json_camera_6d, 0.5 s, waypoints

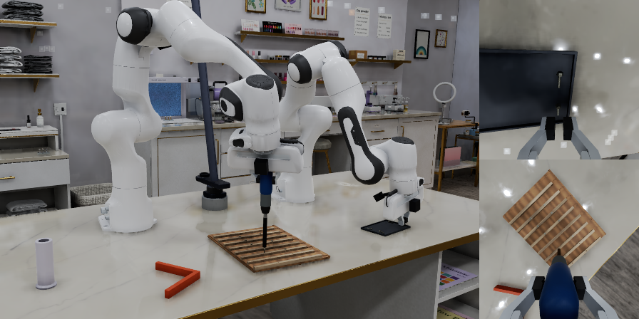R 72 53 1323, 8 87 49, 96 7 -27, 34. L 555 205 1657, 11 95 28, 73 -27 63, 9. Camera 509, 1 -98 -17
{"right": {"position": [0.072, 0.053, 1.323], "rotation": [0.269, -0.496, 0.826, 0.960, 0.066, -0.273], "gripper": 0.034}, "left": {"position": [0.555, 0.205, 1.657], "rotation": [-0.674, -0.137, 0.726, 0.731, -0.265, 0.629], "gripper": 0.009}}

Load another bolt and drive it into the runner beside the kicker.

{"right": {"position": [0.072, 0.052, 1.323], "rotation": [0.269, -0.495, 0.826, 0.960, 0.066, -0.273], "gripper": 0.000}, "left": {"position": [0.554, 0.210, 1.658], "rotation": [-0.675, -0.135, 0.726, 0.730, -0.268, 0.629], "gripper": 0.009}}
